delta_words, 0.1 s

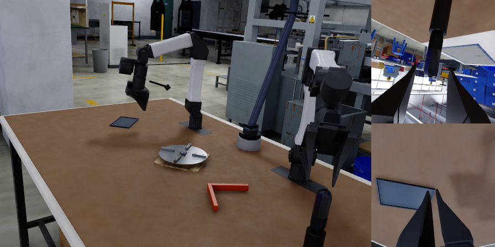R -162 429 1498, -14 99 -1, 26 3 -97, 10. L 316 327 664, -22 61 -76, 97 2 -26, 50. Camera 531, 2 31 95, 100 -6 0

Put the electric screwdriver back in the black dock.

done
